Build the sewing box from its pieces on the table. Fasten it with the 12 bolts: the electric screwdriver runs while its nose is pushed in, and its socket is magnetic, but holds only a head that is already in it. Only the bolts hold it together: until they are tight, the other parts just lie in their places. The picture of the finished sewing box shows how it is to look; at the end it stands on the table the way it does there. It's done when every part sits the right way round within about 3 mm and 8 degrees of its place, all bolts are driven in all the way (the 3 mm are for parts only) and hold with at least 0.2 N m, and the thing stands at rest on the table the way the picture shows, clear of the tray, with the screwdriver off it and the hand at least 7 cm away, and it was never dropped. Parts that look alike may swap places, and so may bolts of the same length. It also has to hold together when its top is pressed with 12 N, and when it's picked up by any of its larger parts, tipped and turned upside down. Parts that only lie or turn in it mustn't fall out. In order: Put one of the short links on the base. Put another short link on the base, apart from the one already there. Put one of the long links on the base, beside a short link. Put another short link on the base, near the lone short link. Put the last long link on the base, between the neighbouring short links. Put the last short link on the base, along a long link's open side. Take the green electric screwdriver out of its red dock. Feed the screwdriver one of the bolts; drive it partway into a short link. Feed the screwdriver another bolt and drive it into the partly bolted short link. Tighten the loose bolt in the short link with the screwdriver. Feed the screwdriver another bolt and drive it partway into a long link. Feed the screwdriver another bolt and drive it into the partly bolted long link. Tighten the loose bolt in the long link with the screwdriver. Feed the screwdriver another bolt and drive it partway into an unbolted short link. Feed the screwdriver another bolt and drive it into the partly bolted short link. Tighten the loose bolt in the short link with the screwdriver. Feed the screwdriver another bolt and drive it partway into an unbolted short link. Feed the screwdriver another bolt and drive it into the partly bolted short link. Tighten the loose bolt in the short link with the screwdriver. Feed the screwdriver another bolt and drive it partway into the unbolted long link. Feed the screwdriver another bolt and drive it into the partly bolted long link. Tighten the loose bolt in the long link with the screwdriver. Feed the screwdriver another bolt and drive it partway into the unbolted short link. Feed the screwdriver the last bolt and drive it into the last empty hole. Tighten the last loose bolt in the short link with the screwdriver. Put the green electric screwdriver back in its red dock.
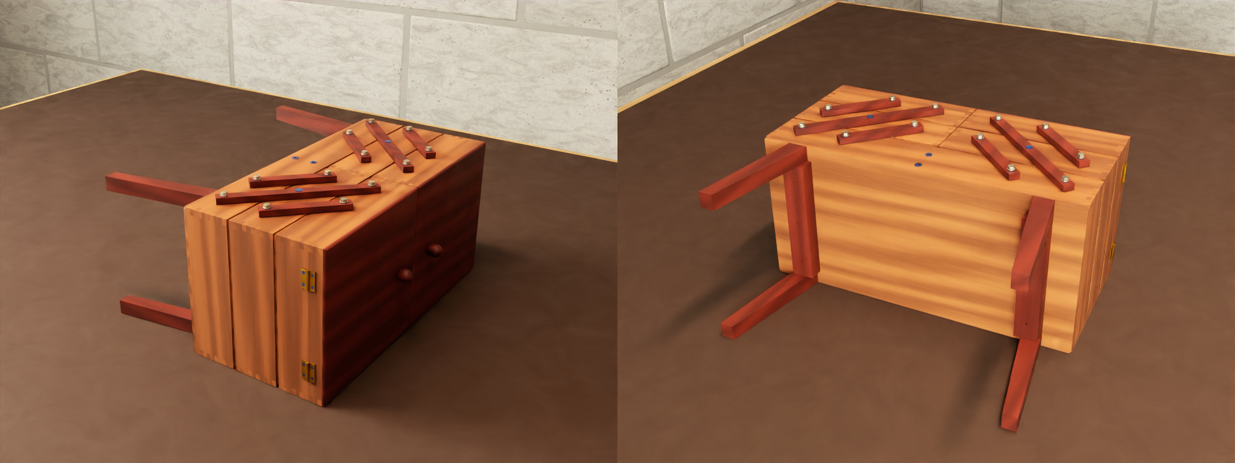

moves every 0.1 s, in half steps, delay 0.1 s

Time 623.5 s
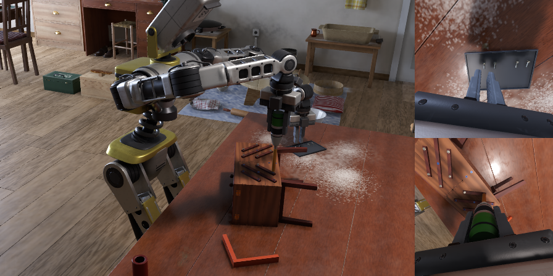C524 R557642590500600500587500450037e490595564 L600707713500600500597500526012e550630760

R500502500
hold
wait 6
R498502503
R497500505
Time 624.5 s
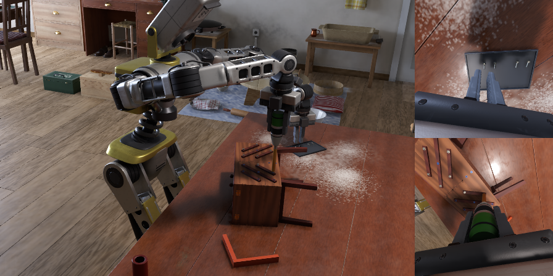C524 R557642590500600500587500450037e490595564 L600707713500600500597500526012e550630760

hold
hold
R500500496
R502500492
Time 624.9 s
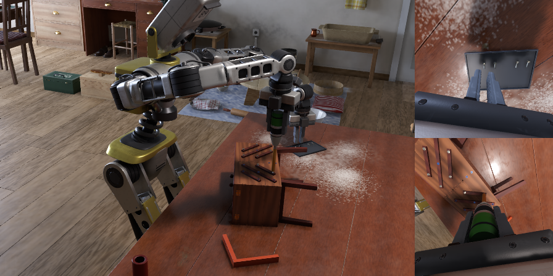C524 R557642590500600500587500450037e490595564 L600707713500600500597500526012e550630760

R504500498
R502500504497500501500
hold
R498502499
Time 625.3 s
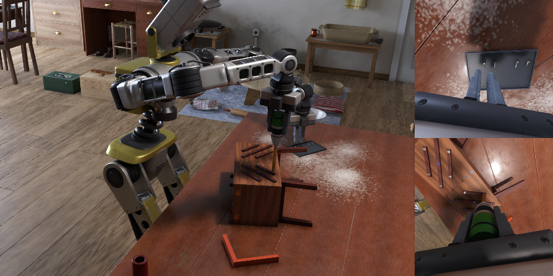C524 R557642591499600500587500450037e491595565 L600707714500600500597500526012e550630760

hold
hold
hold
hold
hold
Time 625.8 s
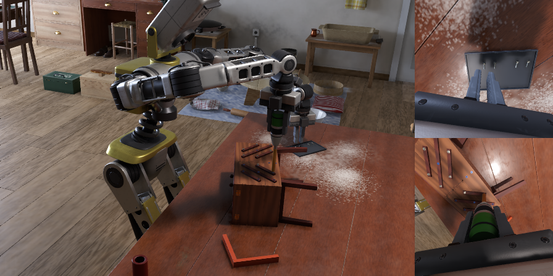C524 R557642590500600500587500450037e490596564 L600707714500600500597500526012e550630760

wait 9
L500500500500498500500
R501506498 L500504500500494500500
R501508498 L499510502500490500500
R501510498 L498518499500484500500e504498498
R501510498e497498501 L498524499499478502500
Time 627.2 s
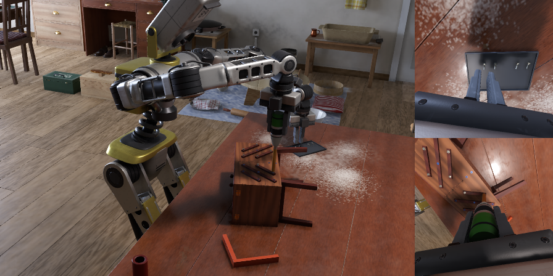C524 R557643590500600500587500450037e490596564 L600709714500600500595500531012e551630760

L501524498498478499500
R500508500 L498524499500482500500
L500518500
L503510499
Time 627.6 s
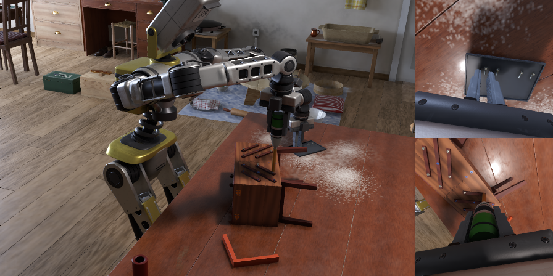C524 R557643590500600500587500450037e490595564 L600714713500600500590500544012e552630759

L502506501
L501504498
hold
L500502500
